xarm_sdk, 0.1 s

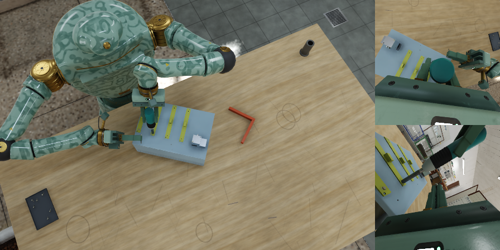R 477 -22 218, 47 88 7, 17 -17 97, 2. L 453 47 298, 45 -25 -86, -41 -91 5, 33. Base. Camera 864 8 1384, -29 13 -95, 43 90 0
right.set_servo_cartesian([476.8, -22.2, 218.2, 85.8, -13.1, 153.1])
right.set_gripper_position(14)
left.set_servo_cartesian([453.5, 46.6, 298.3, 176.9, -30.8, -22.7])
left.set_gripper_position(255)
base.move(0.0, 0.0, 0.0)

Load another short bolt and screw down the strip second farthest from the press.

right.set_servo_cartesian([488.8, -27.7, 219.8, 86.3, -26.6, 152.4])
right.set_gripper_position(0)
left.set_servo_cartesian([454.3, 46.9, 296.9, 176.9, -29.9, -22.7])
left.set_gripper_position(9)
